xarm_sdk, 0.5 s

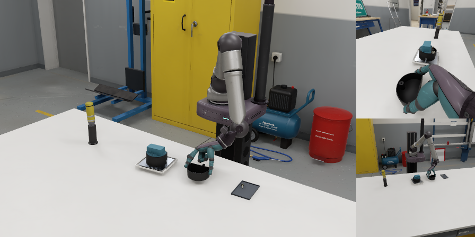R 497 163 50, 58 7 -81, 14 -99 2, 90, tips 15 -5 124, 24 102 126, 6 98 126, -10 42 56, -22 42 51. Base. Camera 1727 956 880, -74 -55 -38, -60 80 1
arm.set_servo_cartesian([496.5, 163.1, 49.5, 178.7, -35.8, 8.8])
arm.set_gripper_position(795)
arm.move_thumb(14.7, -5.2, 124.4)
arm.move_index(24.1, 101.7, 125.6)
arm.move_middle(5.6, 97.5, 125.5)
arm.move_ring(-10.2, 42.0, 56.2)
arm.move_little(-21.8, 41.8, 51.1)
base.move(0.0, 0.0, 0.0)

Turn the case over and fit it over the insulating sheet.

arm.set_servo_cartesian([497.2, 163.1, 51.8, 178.6, -35.7, 9.3])
arm.set_gripper_position(664)
arm.move_thumb(15.1, 9.8, 126.4)
arm.move_index(23.1, 96.5, 126.7)
arm.move_middle(6.4, 91.2, 125.5)
arm.move_ring(-9.8, 43.2, 55.7)
arm.move_little(-21.4, 41.8, 50.8)
base.move(0.0, 0.1, 0.0)
